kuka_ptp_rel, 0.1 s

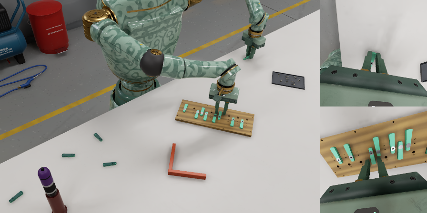R joints 102 -3 -104 67 120 -91 -30, 547 52 787, 1 0 -100, -81 -59 0, 21. L joints 52 103 -66 122 104 -72 -49, 335 480 776, 0 -1 -100, 100 -3 0, 13. Torso joints 208. Base. Camera 1151 -735 1704, -58 45 -68, 61 79 1

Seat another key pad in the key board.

R: PTP_REL {A1 0.76, A2 0.55, A3 0.36, A4 0.81, A5 0.71, A6 -0.69, A7 0.41}
L: PTP_REL {A1 0.27, A2 0.28, A3 1.34, A4 0.44, A5 1.45, A6 -1.67, A7 0.65}
L: GRIP(9.2)
